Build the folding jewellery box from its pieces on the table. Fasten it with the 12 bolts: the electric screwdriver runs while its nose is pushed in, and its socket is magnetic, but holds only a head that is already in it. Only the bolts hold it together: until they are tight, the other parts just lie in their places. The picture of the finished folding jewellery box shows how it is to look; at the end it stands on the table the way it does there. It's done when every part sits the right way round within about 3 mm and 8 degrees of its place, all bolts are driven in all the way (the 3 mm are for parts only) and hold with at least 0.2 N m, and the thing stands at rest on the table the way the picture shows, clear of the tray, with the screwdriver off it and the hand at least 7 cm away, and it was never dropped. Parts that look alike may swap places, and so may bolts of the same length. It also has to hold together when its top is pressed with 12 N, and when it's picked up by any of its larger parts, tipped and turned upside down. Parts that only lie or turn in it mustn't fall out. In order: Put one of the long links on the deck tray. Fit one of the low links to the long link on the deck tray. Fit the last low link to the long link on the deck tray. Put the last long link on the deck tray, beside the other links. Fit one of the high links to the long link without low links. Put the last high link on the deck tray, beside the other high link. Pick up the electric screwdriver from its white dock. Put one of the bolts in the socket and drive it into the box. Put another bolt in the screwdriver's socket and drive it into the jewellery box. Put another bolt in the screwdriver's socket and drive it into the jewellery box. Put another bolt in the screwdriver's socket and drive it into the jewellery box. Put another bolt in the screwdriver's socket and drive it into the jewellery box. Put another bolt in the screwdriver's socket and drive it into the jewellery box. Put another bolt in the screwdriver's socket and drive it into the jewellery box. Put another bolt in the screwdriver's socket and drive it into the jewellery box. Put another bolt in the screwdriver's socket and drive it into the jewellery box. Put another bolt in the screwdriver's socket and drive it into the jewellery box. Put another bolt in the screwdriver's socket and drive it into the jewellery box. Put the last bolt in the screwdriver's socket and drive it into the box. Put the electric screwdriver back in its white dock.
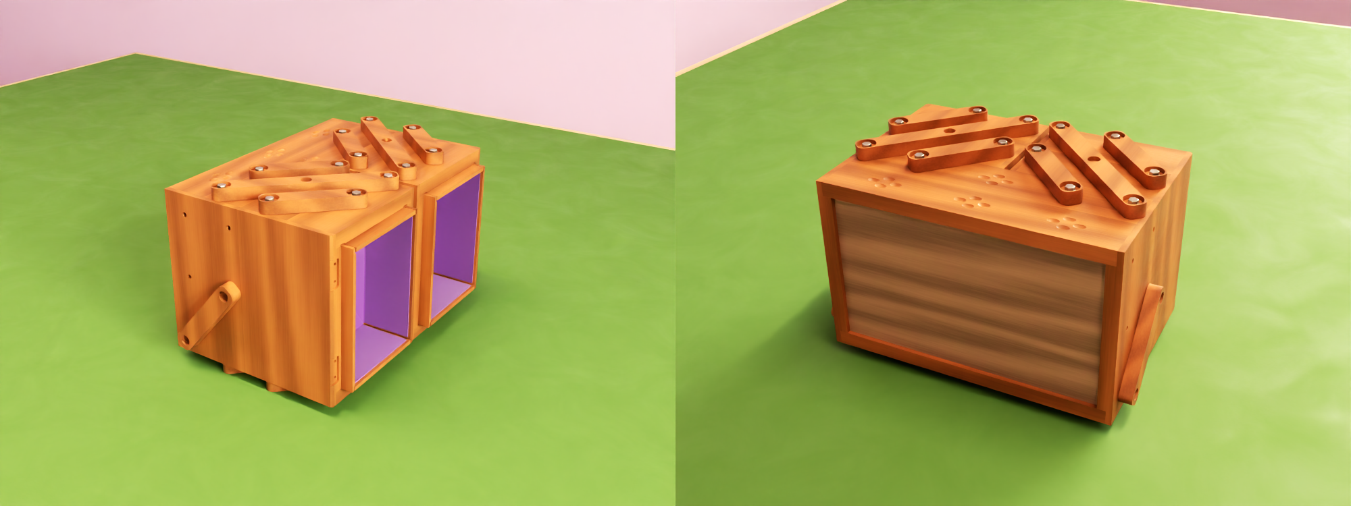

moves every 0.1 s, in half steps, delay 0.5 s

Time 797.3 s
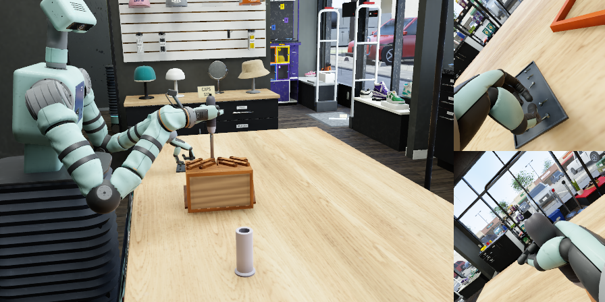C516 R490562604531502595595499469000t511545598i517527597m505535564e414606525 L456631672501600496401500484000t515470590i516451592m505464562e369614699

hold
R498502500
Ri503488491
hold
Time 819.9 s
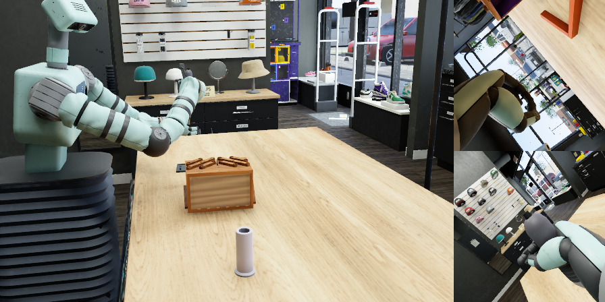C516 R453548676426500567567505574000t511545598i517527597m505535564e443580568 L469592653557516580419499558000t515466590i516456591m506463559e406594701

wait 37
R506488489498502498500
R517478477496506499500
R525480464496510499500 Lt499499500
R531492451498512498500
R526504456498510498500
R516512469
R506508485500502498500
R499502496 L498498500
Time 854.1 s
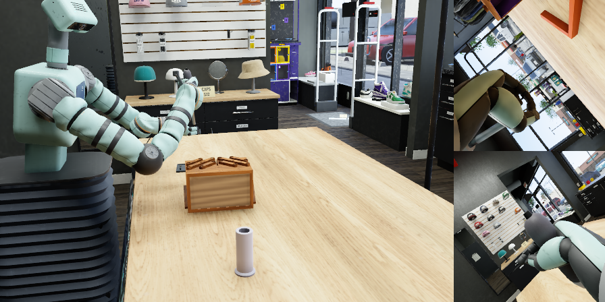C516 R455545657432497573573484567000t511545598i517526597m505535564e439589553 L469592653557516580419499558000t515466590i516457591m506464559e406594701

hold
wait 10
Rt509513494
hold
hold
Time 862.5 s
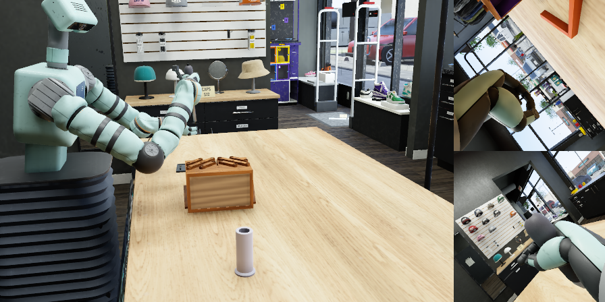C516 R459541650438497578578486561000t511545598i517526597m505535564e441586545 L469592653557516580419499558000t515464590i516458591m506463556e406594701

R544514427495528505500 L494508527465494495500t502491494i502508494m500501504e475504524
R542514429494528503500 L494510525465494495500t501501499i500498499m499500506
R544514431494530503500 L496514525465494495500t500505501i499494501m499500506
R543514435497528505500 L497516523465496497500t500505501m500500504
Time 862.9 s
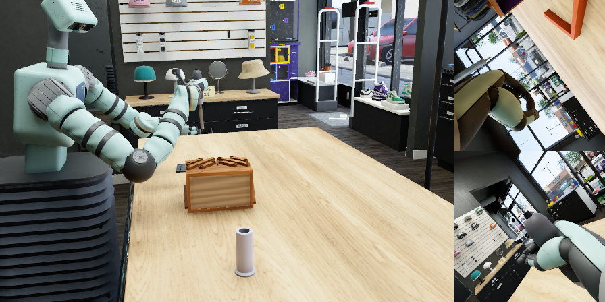C516 R471545632460497592591492540000t511545598i517526597m505535564e435587526 L469593655557523579418507557000t515464590i516458591m506463553e403595704

R536514442496524503500 L497516521465496499500m500500502
R526516458496518501500 L495518519464494501500t500503500i500498500m500500502e476504518
R513520478496510501500 L494520517464494501500m500500502
R503516493 L496520515464494501500t500501500
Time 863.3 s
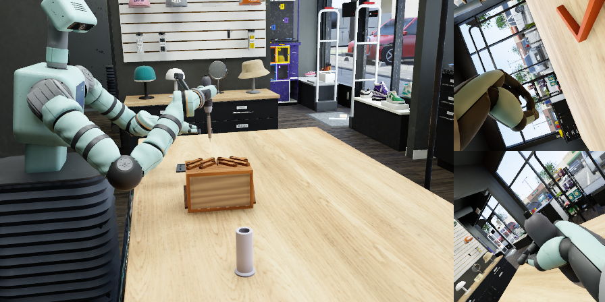C516 R482549616481500598598496519000t511545598i517526597m505535564e429588516 L468596661555541573416524549000t515465590i516456591m505463557e397597708

R498506500 L498520516464494503500m500500502
L498520516466494503500
L496520517466494503500
L496522517464494505500e474496518
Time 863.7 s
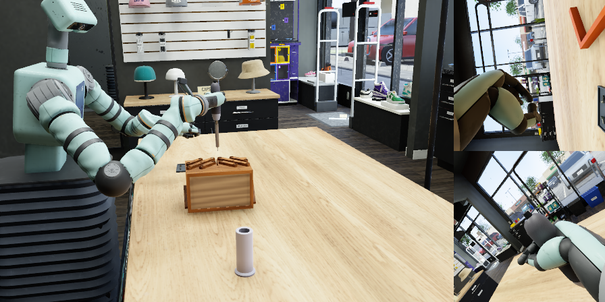C516 R490553604497501600600499503000t511545598i517526597m505535564e424590512 L467601665552560561414536537000t514469590i515452592m505463560e391598712

L498526514465496507500
L500526514465494507500
L498528512465494509500
L498528510467494509500
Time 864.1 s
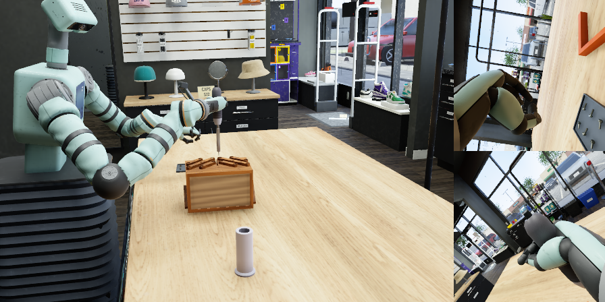C516 R490555604497502600600499503000t511545598i517526597m505535564e423590512 L467607668548576545412542523000t514470591i516451592m505463562e384600715

L498528512467494511500
L498530512468494513500e488492516
L499530510468494513500
L499528510468494513500
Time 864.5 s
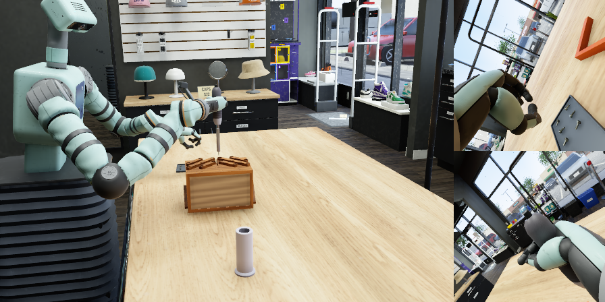C516 R490555604497502600600499503000t511545598i517526597m505535564e423590512 L467614670541588524409541507000t514470591i516451592m505463563e379599718

L498528510468496513500
L498528510468496513500
L498524510471496510500
L497520509477496507500
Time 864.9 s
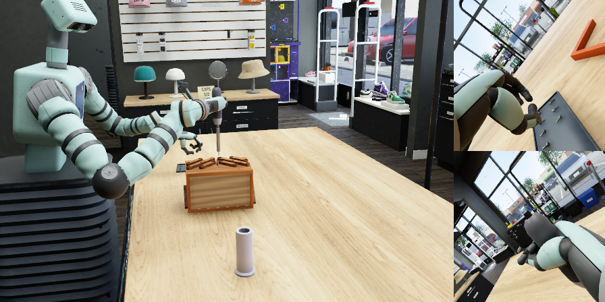C516 R490555604497502600600499503000t511545598i517526597m505535564e424591512 L467621672532595502406533493000t514470591i516451592m505463563e376598720

L497514505485496506500
L498506502490498503500
hold
L498498500500500500500
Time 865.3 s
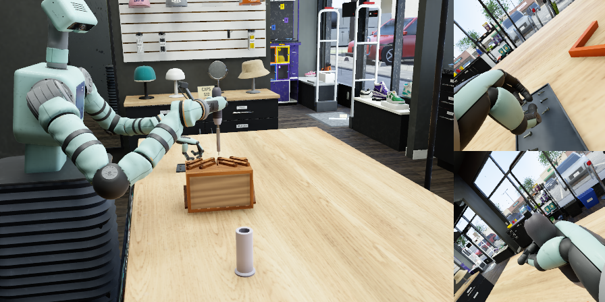C516 R490555604497502600600499503000t511545598i517526597m505535564e424590512 L467628674523595480403520483000t514470591i516451592m505463563e373597722

hold
hold
hold
hold
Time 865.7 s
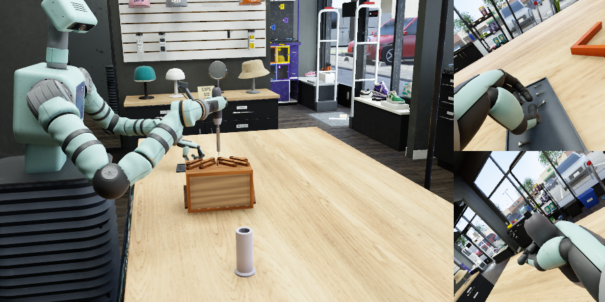C516 R490555604497502600600499503000t511545598i517526597m505535564e424590512 L467632674520593470403514479000t514470591i516451592m505463563e372597723

hold
hold
hold
hold
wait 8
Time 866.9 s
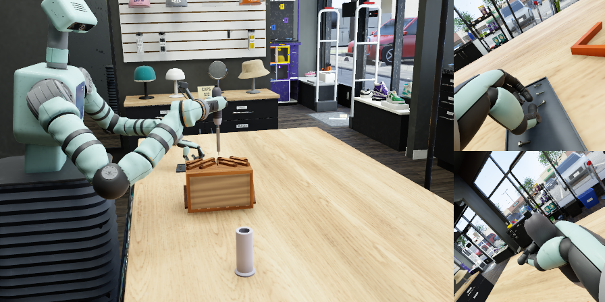C516 R490555604497502600600499503000t511545598i517526597m505535564e424590512 L466632674520593470403514479000t514470591i516451592m505463563e372597723

hold
hold
hold
hold
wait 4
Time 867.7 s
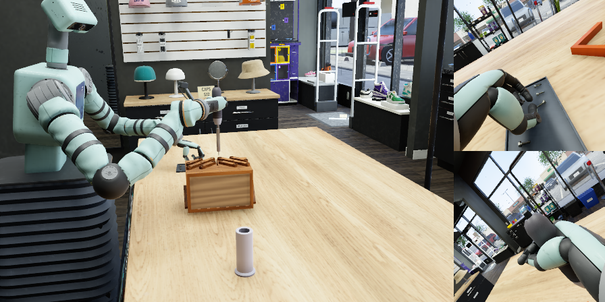C516 R490555604497502600600499503000t511545598i517526597m505535564e424590512 L466632674520593470403514479000t514470591i516451592m505463563e372597723

hold
hold
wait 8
Rt509513493
hold
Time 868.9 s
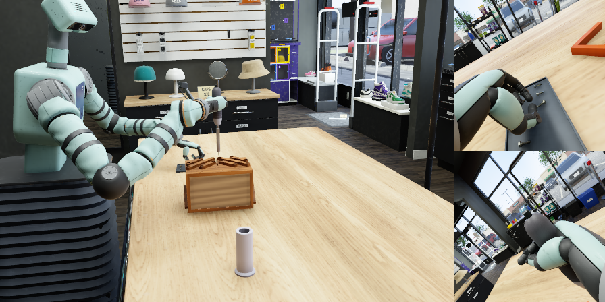C516 R490555604497502600600499503000t511545598i517526597m505535564e424590512 L466632674520593470403514479000t514470591i516451592m505463563e372597723

hold
hold
Rt508512494
hold
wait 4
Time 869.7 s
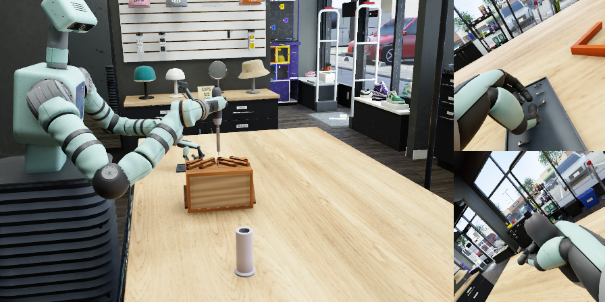C516 R490555604497502600600499503000t511545598i517526597m505535564e424590512 L466632674520593470403514479000t514470591i516451592m505463563e372597723

hold
hold
hold
hold
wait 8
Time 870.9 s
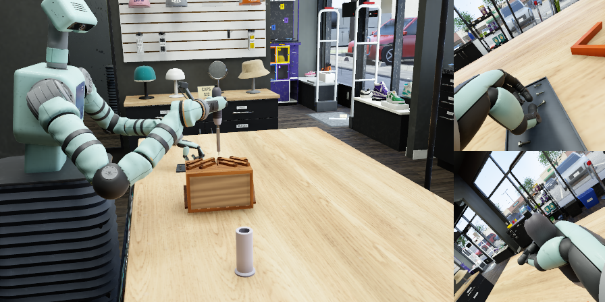C516 R490555604497502600600499503000t511545598i517526597m505535564e424590512 L466632674520593470403514479000t514470591i516451592m505463563e372597723

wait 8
Rt509513494
hold
hold
Rt509514493
hold
R498498500
R502504500498500502500
R502506502i502490493
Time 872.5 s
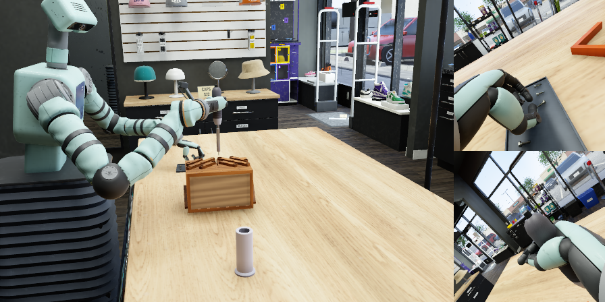C516 R490555604497502600600499503000t511545599i517526597m505535564e424590512 L466632674520593470403514479000t514470591i516451592m505463563e372597723

R500506502
R498504502
R498502500
R498502498i503489492
R498504498
hold
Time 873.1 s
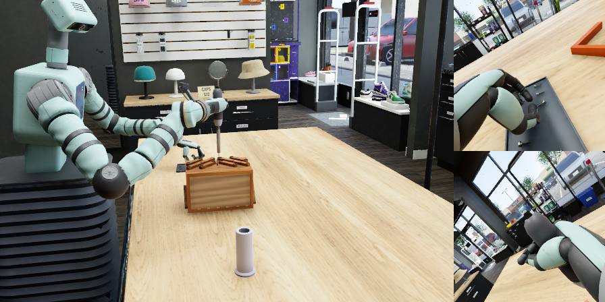C516 R491557605497502600600500503000t511545598i517527597m505535564e423591513 L466632674520593470403514479000t514470591i516451592m505463563e372597723

R498502500
hold
hold
Ri502490492
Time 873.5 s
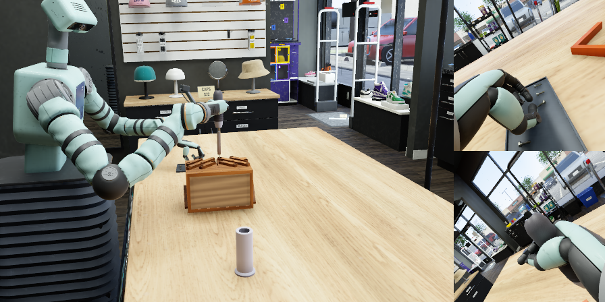C516 R491558605497502600600500503000t511545599i517527597m505535564e423591512 L466632674520593470403514479000t514470591i516451592m505463563e372597723

hold
Ri502490493
Rt509514492i502491494
hold
hold
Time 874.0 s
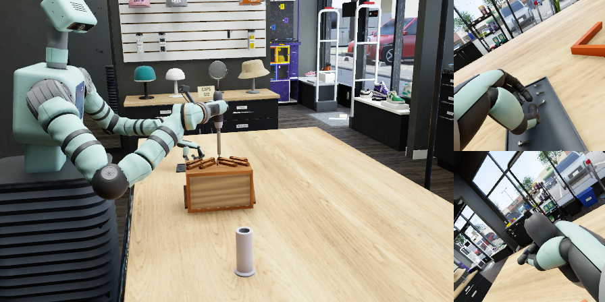C516 R491558605497503600600500503000t511545599i517526596m505535564e423591512 L466632674520593470403514479000t514470591i516451592m505463563e372597723

Rt509513493i502490492
hold
Ri502490493
Ri502491494
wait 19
Ri502490492
hold
Ri502490493
Ri502491494
hold
hold
R498496498
hold
hold
R498498500
R498496500i502490492
hold
R498496500i502490493
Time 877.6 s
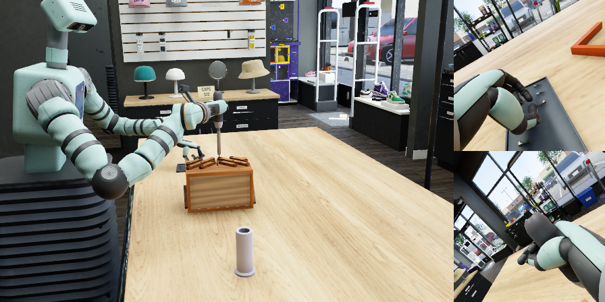C516 R491558605497503600600500503000t511546598i517527597m505535564e423591512 L466632674520593470403514479000t514470591i516451592m505463563e372597723

R498496500i502491494
hold
R498496500
R500496502i502490492
hold
R498498500i502490493
R498498500i502491494
hold
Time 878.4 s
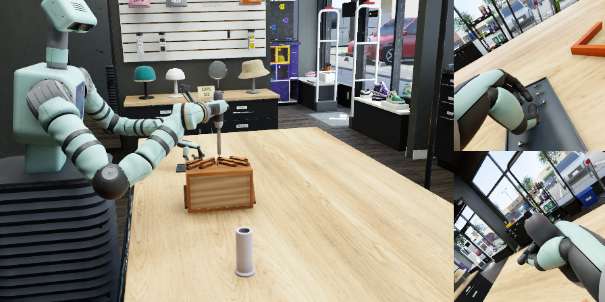C516 R491558605497503600600500503000t511546598i517527597m505535564e423591513 L466632674520593470403514479000t514470591i516451592m505463563e372597723

hold
R496496501
R494498501
hold
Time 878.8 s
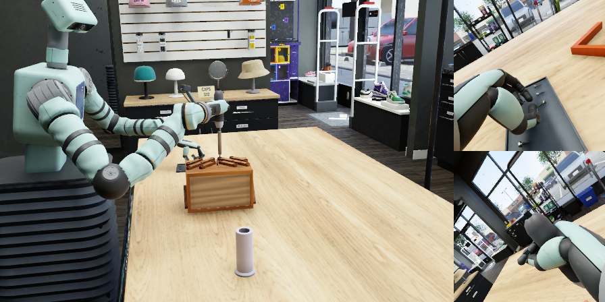C516 R492558605497502600600500503000t511546598i517526596m505535564e424591513 L466632674520593470403514479000t514470591i516451592m505463563e372597723

Ri502490492
R496498499
Rt509512494i502490493
R497496496i502491494
R499496496
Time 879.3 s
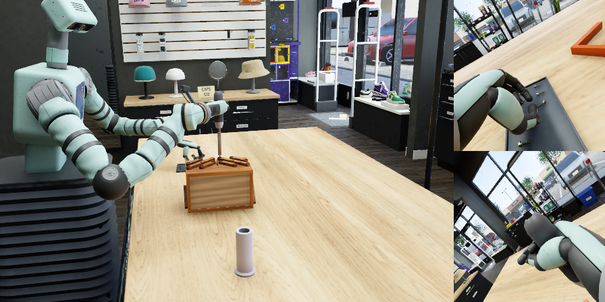C516 R491558605497502600600500503000t511546598i517527597m505535564e423591513 L466632674520593470403514479000t514470591i516451592m505463563e372597723

R500498498
hold
hold
R496498501
hold
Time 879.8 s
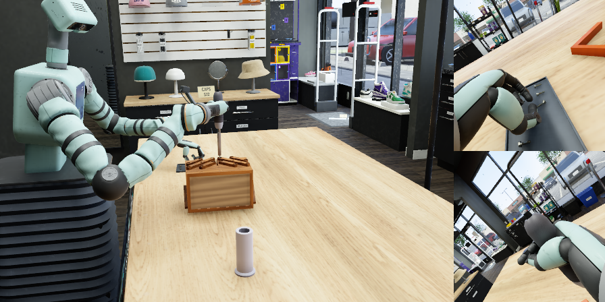C516 R491559605497502600600500503000t511545598i517527597m505535564e423591512 L466632674520593470403514479000t514470591i516451592m505463563e372597723

hold
hold
hold
Re507474481
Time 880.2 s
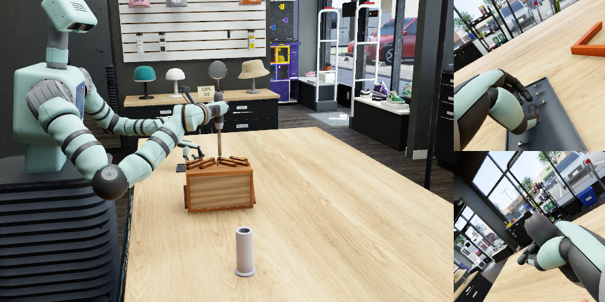C516 R492559605497502600600500503000t511545598i517527597m505535564e423591513 L466632674520593470403514479000t514470591i516451592m505463563e372597723

hold
hold
hold
hold
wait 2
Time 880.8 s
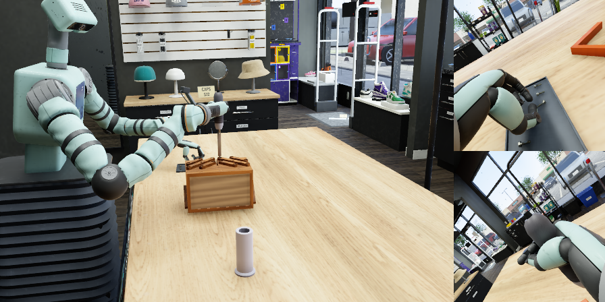C516 R492559605497502600600500503000t511545598i517527597m505535564e423588510 L467632674520593470403514479000t514470591i516451592m505463563e372597723

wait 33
Ri502490492
hold
Ri502490493
Rt509513493i502491494
R498498500
R498502500
R496504501
R496504501
R498506500
hold
hold
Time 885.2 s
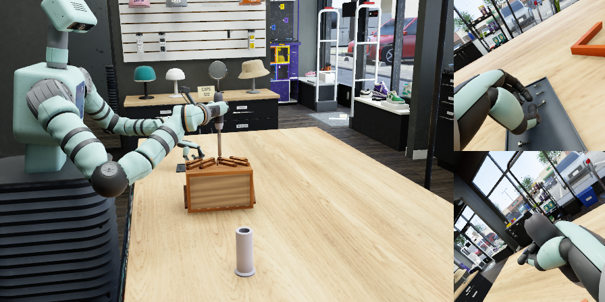C516 R492559605497502600600500503000t511546598i517527597m505535564e423589510 L466632674520593470403514479000t514470591i516451592m505463563e372597723

hold
R500504498
hold
hold
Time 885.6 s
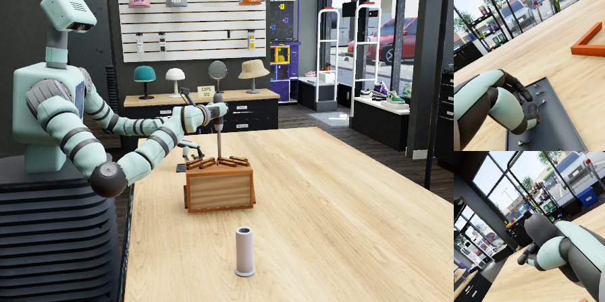C516 R491560605497503600600499503000t511546598i517527597m505535564e423589510 L466632674520593470403514479000t514470591i516451592m505463563e372597723

R498502500
hold
hold
R500504498
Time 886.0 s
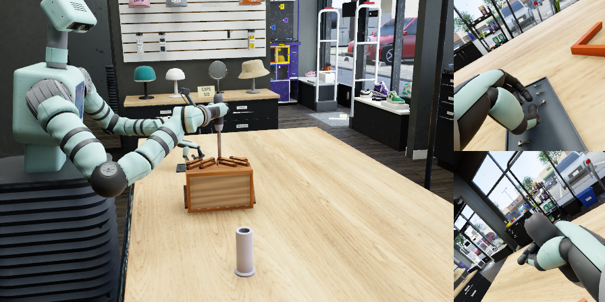C516 R491561605497503600600500503000t511546598i517526597m505535564e423589510 L466632674520593470403514479000t514470591i516451592m505463563e372597723

hold
Rt508512494
hold
hold
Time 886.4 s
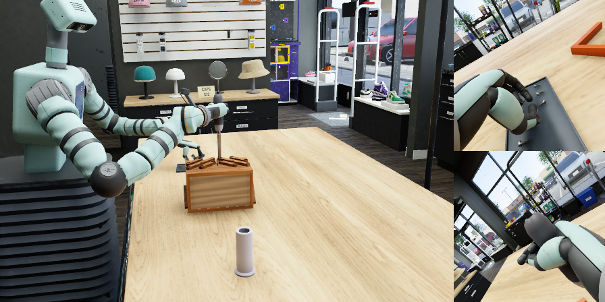C516 R491561605497503600600500503000t511546598i517526597m505535564e423589510 L466632674520593470403514479000t514470591i516451592m505463563e372597723

R498504500
Ri502490492
hold
Ri502490493
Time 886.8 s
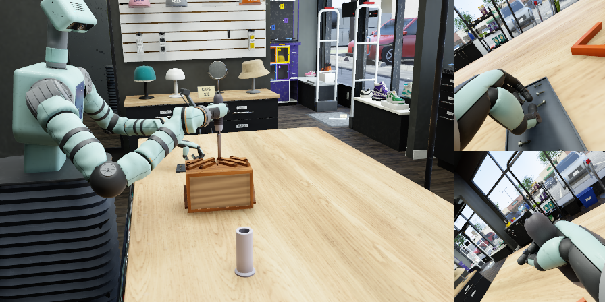C516 R491561605497503600600500503000t511546598i517526597m505535564e423589510 L466632674520593470403514479000t514470591i516451592m505463563e372597723

Ri502491494
R500504498
hold
Ri502490492
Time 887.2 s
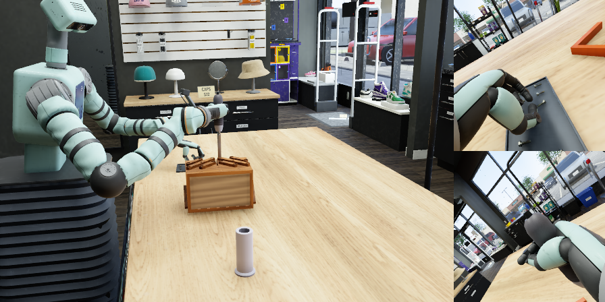C516 R491561605497504600600500503000t511545598i517526596m505535564e423589510 L466632674520593470403514479000t514470591i516451592m505463563e372597723

hold
Ri502490493
Rt509513493i502491494
R498504500
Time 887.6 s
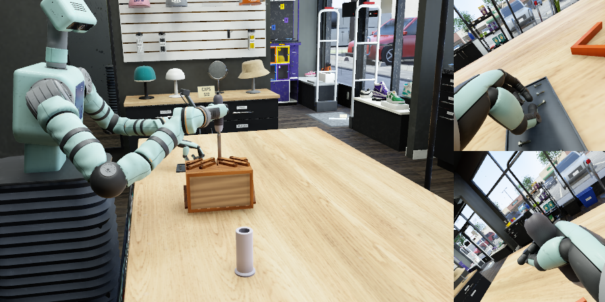C516 R491561605497504600600500503000t511545598i517527597m505535564e423589510 L466632674520593470403514479000t514470591i516451592m505463563e372597723

hold
hold
hold
R500504498
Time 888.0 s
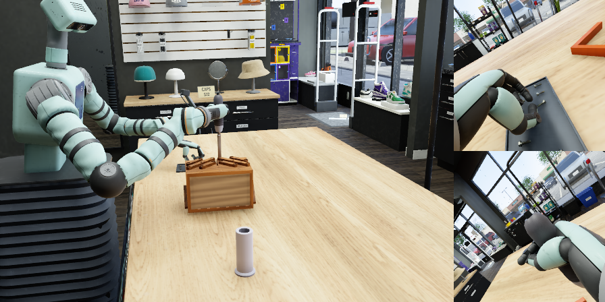C516 R491561605497504600600500503000t511545598i517526596m505535564e423589510 L466632674520593470403514479000t514470591i516451592m505463563e372597723

hold
hold
hold
hold
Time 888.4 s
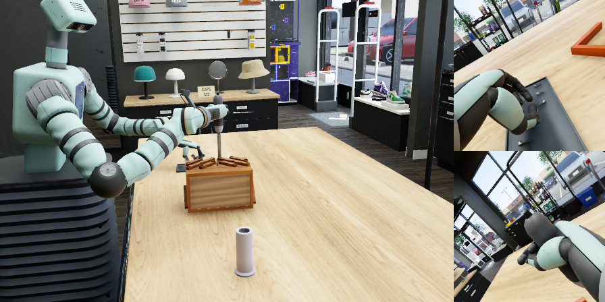C516 R491562605497504600600500503000t511546598i517527597m505535564e423589510 L466632674520593470403514479000t514470591i516451592m505463563e372597723

hold
R500504498
Ri502490492
Rm500500496
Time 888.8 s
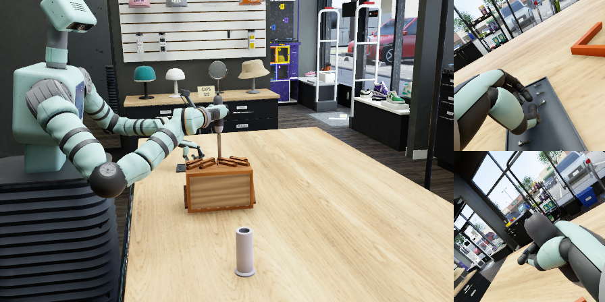C516 R491562605497504600600500503000t511546598i517527597m505535564e423589510 L466632674520593470403514479000t514470591i516451592m505463563e372597723

Ri502490493
R498504500i502491494
hold
hold
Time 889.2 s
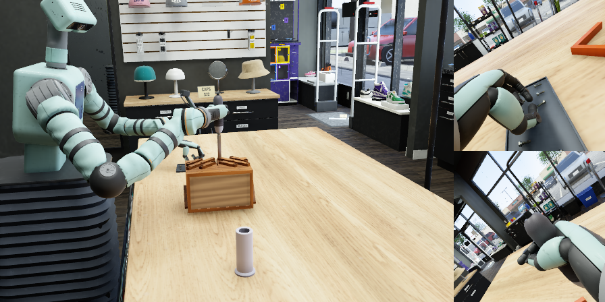C516 R491562605497504600600500503000t511546598i517527597m505535564e423589510 L466632674520593470403514479000t514470591i516451592m505463563e372597723

hold
hold
hold
Re503490491
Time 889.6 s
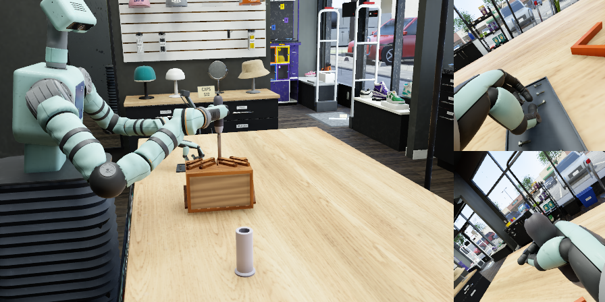C516 R491562605497504600600500503000t511546598i517527597m505535564e423589510 L466632674520593470403514479000t514470591i516451592m505463563e372597723

hold
Rt508512494
hold
hold
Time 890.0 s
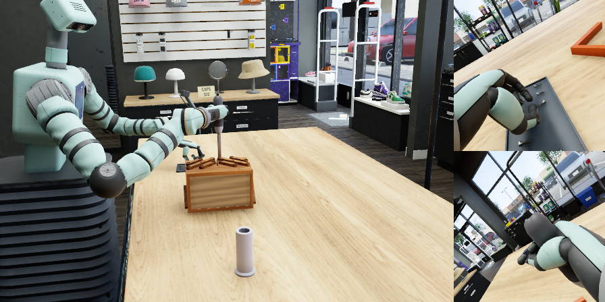C516 R491562605497504600600499503000t511546598i517527597m505535564e423589510 L466632674520593470403514479000t514470591i516451592m505463563e372597723

hold
Ri502490492
hold
Ri502490493
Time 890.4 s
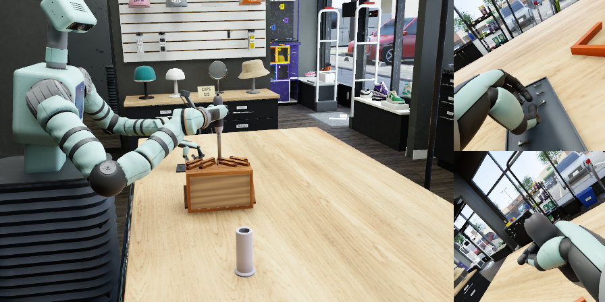C516 R491562605497504600600499503000t511545598i517527597m505535564e423587509 L466632674520593470403514479000t514470591i516451592m505463563e372597723

Rt509513493i502491494
hold
hold
hold
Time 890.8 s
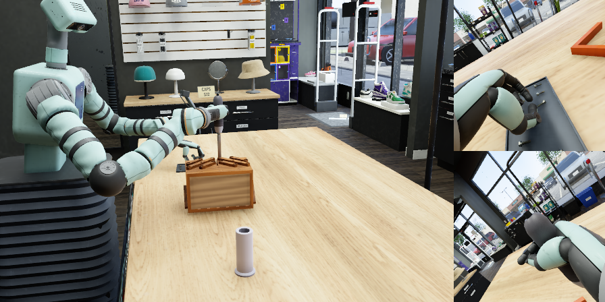C516 R491562605497504600600499503000t511545598i517526596m505535564e423587509 L466632674520593470403514479000t514470591i516451592m505463563e372597723

hold
hold
hold
hold
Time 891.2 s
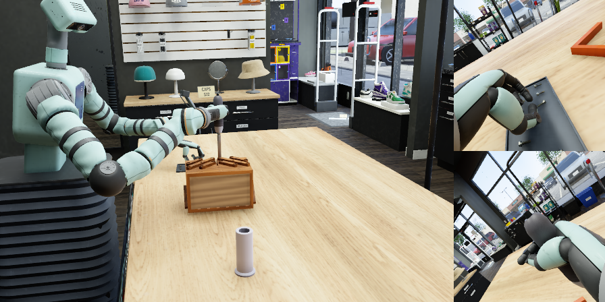C516 R491562605497504600600499503000t511545598i517527597m505535564e423587509 L466632674520593470403514479000t514470591i516451592m505463563e372597723

Rt508512494
hold
hold
hold
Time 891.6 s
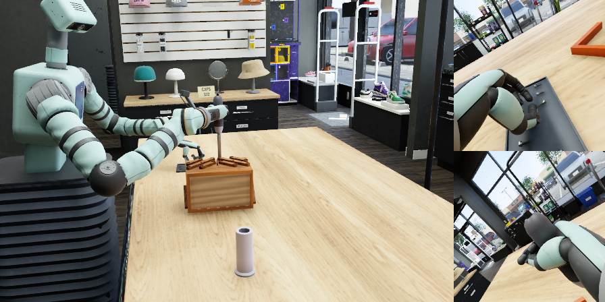C516 R491562605497504600600499503000t511546598i517527597m505535564e423587509 L466632674520593470403514479000t514470591i516451592m505463563e372597723

hold
hold
hold
hold
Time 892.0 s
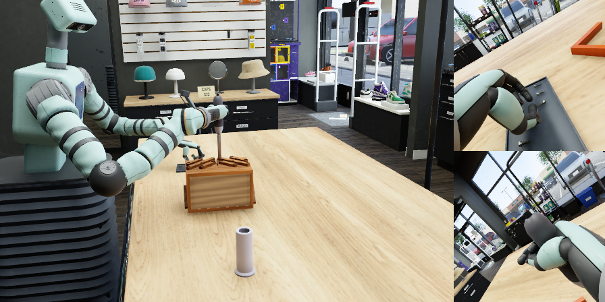C516 R491562605497504600600499503000t511545598i517527597m505535564e423587509 L466632674520593470403514479000t514470591i516451592m505463563e372597723

L503502493500504500500
L510510488500508500500
L511516490500506502500
L505516493500504502500
